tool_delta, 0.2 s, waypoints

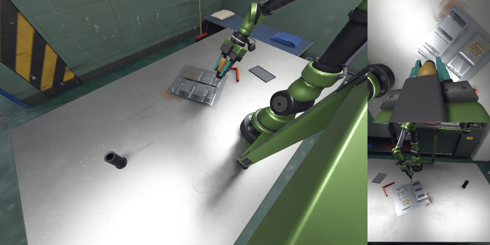R 170 365 510, -38 91 -19, -47 -1 88, 37. Camera 531, 0 85 52, 100 0 0

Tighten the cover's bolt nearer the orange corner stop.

R501498493500500500490
